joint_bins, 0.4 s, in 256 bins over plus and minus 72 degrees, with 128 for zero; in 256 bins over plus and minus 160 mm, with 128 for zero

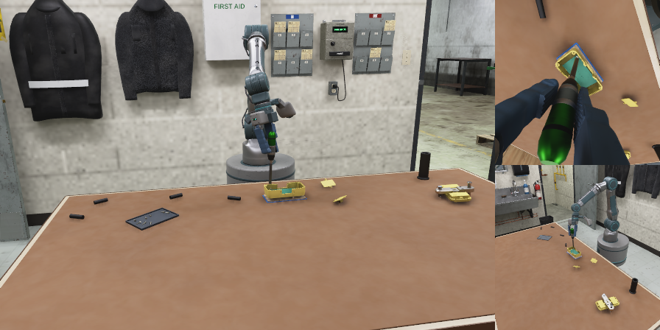R joints -20 2 120 18 47 -60, 427 205 181, 10 28 -96, -94 35 0, 29. Torso joints 17. Base. Camera 1810 648 550, -89 -35 -28, -36 93 -2

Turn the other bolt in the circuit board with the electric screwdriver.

127 129 129 129 125 128 0 128 128 128 128
